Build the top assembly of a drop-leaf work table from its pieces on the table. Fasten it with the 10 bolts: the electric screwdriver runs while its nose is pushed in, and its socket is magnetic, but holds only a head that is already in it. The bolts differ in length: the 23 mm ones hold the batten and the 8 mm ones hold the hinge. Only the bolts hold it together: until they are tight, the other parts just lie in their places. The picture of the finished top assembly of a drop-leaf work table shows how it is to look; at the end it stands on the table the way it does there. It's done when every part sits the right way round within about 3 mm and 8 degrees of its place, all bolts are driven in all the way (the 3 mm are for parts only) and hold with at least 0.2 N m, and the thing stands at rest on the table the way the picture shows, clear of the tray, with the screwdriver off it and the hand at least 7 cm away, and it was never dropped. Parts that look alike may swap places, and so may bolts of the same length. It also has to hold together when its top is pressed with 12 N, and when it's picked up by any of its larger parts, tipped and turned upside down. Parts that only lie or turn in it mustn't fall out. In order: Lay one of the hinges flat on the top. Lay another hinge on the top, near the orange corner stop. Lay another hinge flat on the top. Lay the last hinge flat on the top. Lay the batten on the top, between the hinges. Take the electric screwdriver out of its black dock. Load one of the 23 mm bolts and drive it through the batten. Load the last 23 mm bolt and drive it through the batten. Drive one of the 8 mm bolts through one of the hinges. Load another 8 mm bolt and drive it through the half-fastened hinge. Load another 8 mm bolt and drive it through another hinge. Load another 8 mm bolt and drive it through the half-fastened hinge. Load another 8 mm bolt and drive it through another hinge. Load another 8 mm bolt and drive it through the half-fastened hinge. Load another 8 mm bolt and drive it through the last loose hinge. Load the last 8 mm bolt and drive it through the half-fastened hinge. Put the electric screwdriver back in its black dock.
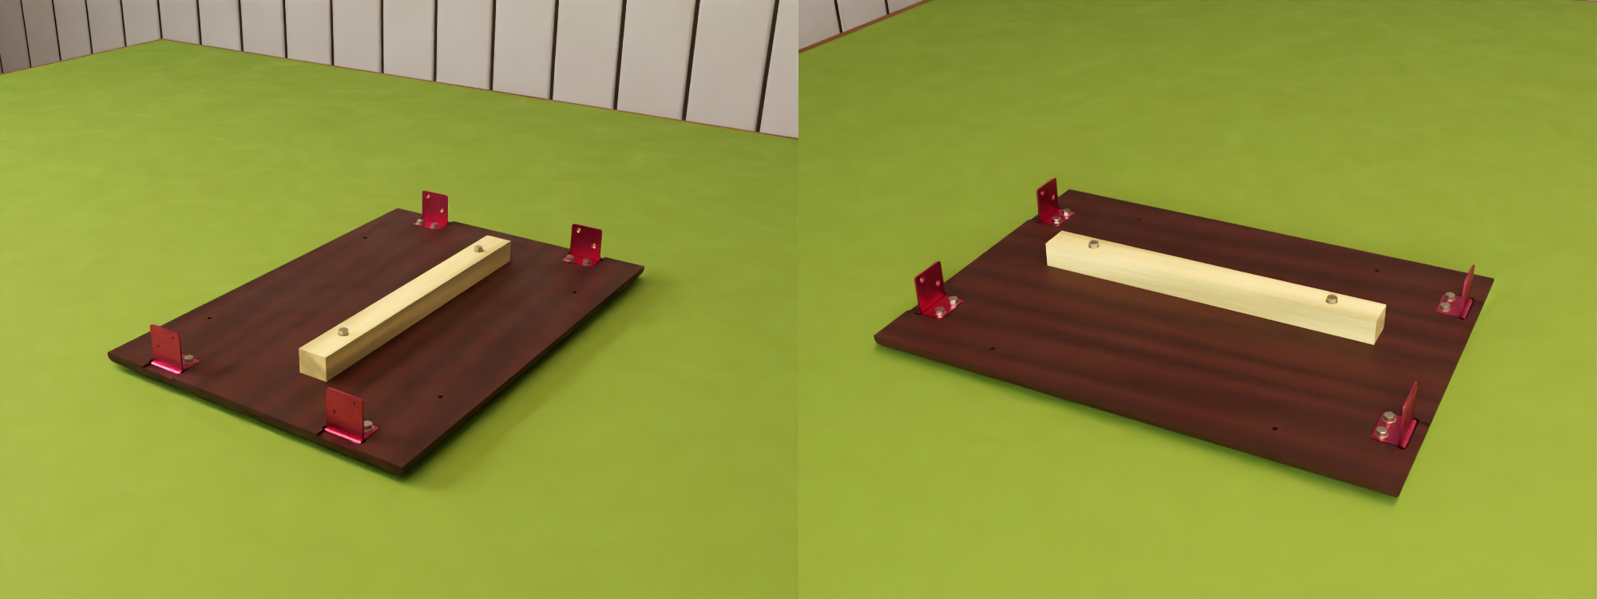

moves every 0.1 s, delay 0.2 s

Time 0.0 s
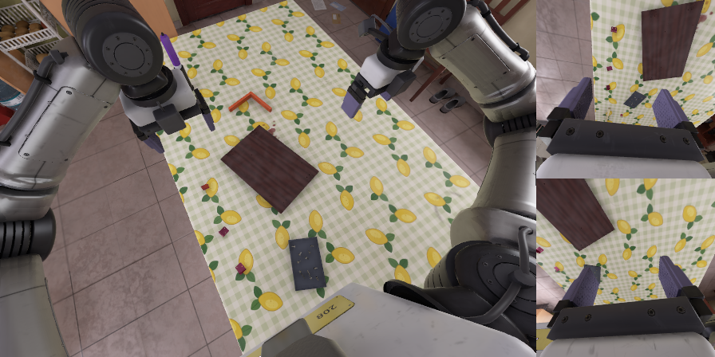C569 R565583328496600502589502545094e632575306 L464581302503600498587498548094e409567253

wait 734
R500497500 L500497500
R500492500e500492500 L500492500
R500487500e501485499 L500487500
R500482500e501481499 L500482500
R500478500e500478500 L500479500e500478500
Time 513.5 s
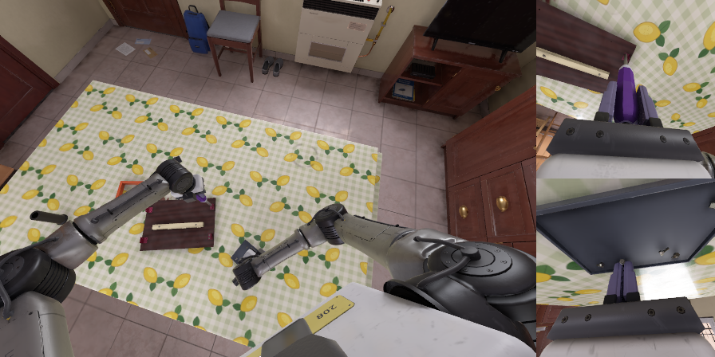C569 R490712252522593528421500561002e552651272 L433672300503600498596498528029e392594236

L500503499
hold
hold
hold
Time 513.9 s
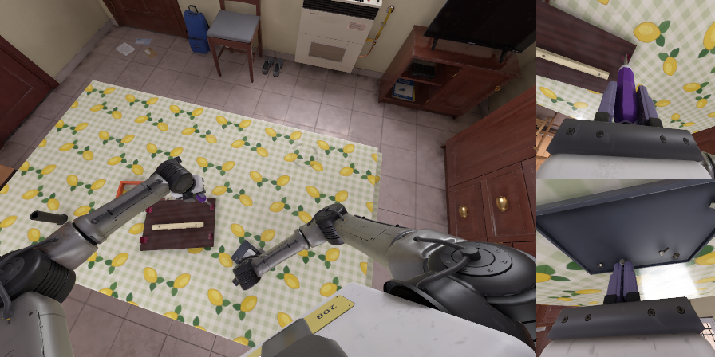C569 R490712252522593528421500561002e552651272 L433673300503600498596498528029e392594236

hold
hold
hold
L499504499
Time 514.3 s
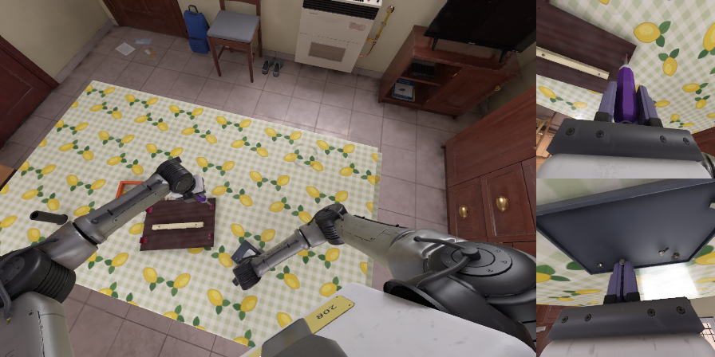C569 R490712252522593528421500561002e552651272 L433673300503600498596498528029e392594236

hold
hold
hold
hold
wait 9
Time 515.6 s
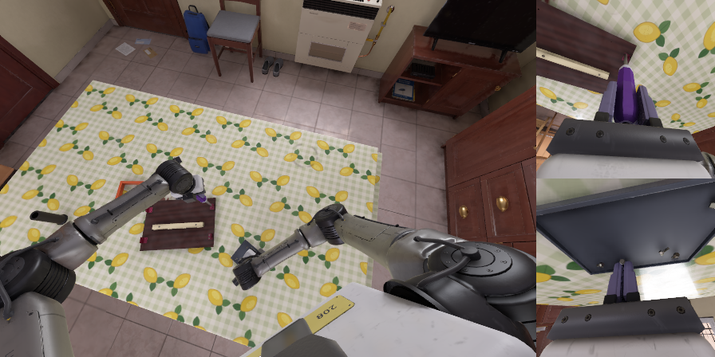C569 R490712252522593528421500561002e552651272 L433673300503600498596497528029e392594236

hold
hold
hold
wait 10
R500499500 L499502499
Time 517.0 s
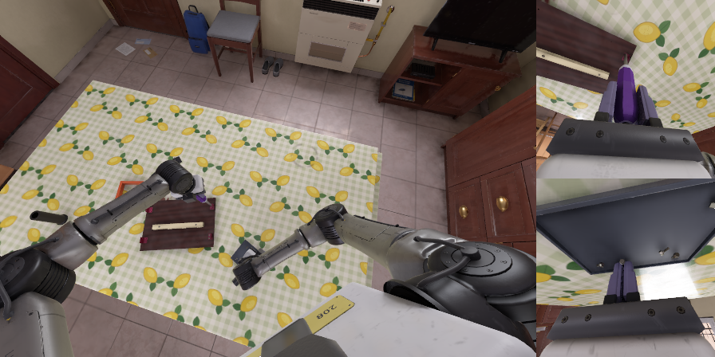C569 R490712252522593528421500561002e552651272 L433673300503600498596497528029e392594236

R500495500 L498501499501500499500
R500489501500501500500e499497506 L494500498501500497500
R499484502500502500500 L490500497502500494500
R496483503497505502500 L485501496503500490500
R493485504495508505500 L481501495504500488500
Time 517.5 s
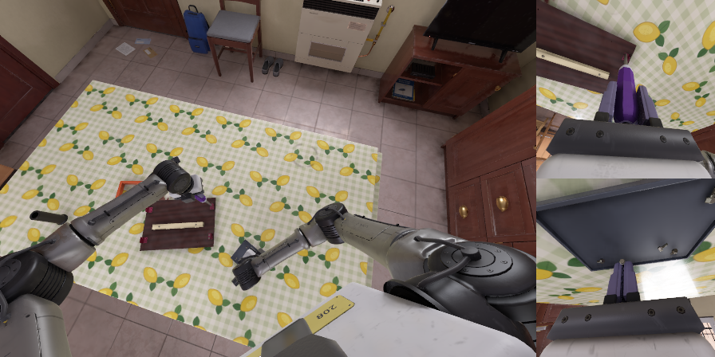C569 R490709252522593528421500561002e552651274 L432672300506600499596495528029e391594235

R489489508492513508500 L481503495504500487500
R484493512490517510500 L481504495503500487500
R481495514490519512500 L480504495504500487500e492505480
R481496513490520513500 L481504495504500488500
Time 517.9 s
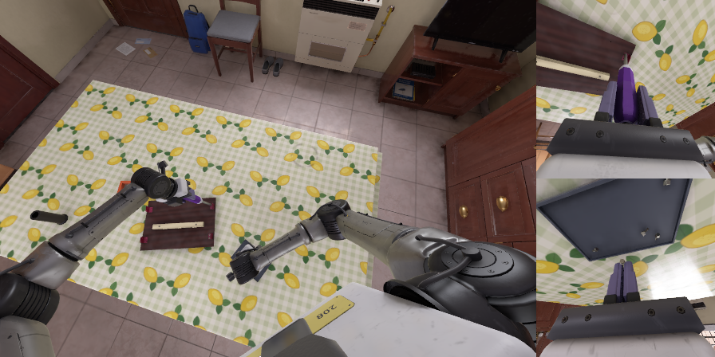C569 R488703254518597518429500571002e554650276 L425673297523597504593476527029e385596225

R480496512491520515500 L484500497503500490500
R479495514492520516500 L488495498502500493500
R478494516493520516500 L494486498
R478493516494521516500 L500479497499500501500
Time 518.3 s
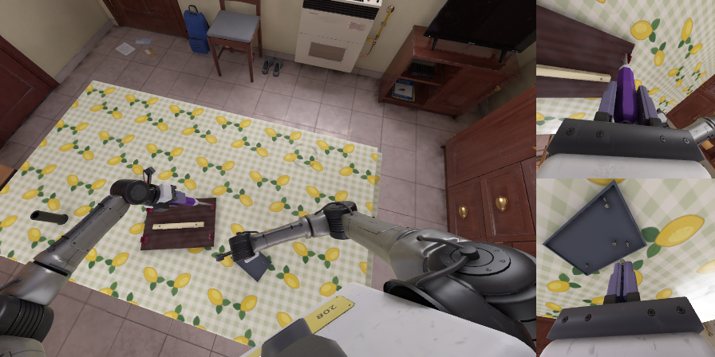C569 R480702260501600500454501589002e558651275 L417675295541591509587458525029e383600217

R478494515496521517500 L505471495498500505500
R478495516498520517500 L510466491498501509500
R479495516499520517500 L516462488497501513500e491471503
R479494517500520518500 L519459486496501516500
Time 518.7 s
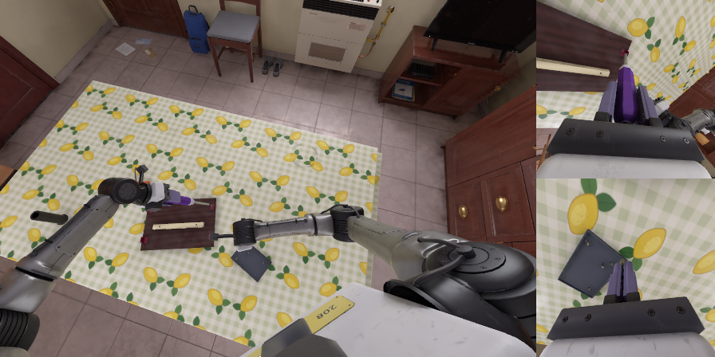C569 R472699267476597494483502599002e562652273 L417667294540591509588459525029e380595214

R479493517501520518500 L522459485495502517500
R479493517503521517500 L524462485495502516500
R479493517504521517500 L525472488497501513500
R480493518506520517500 L524482491498501510500
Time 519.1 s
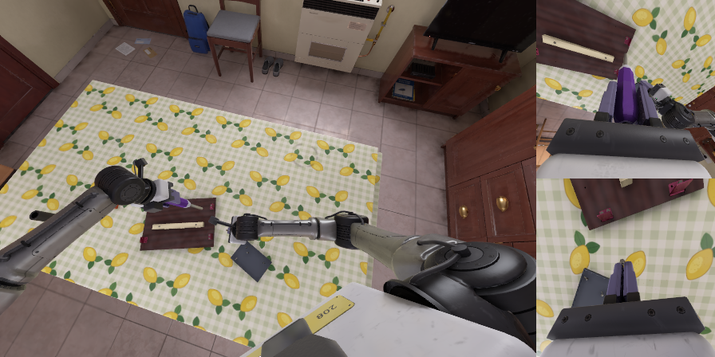C569 R466698273451587505514503599002e566656265 L426650287518598503595482524028e379584217

R505502496499496496500 L495504502500500498500
hold
hold
hold
